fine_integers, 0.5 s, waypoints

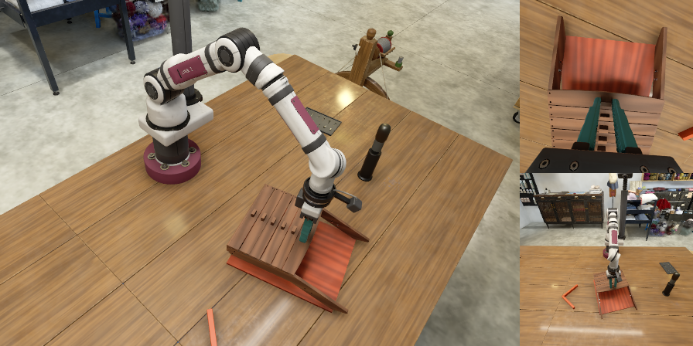R 478 21 90, 0 0 -100, 27 -96 0, 21. Camera 682 -484 829, -41 56 -72, 75 65 8
47835,2086,8964,-31103,-4360,21,2059

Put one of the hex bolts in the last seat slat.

47836,2138,9310,-31094,-4346,32,3382
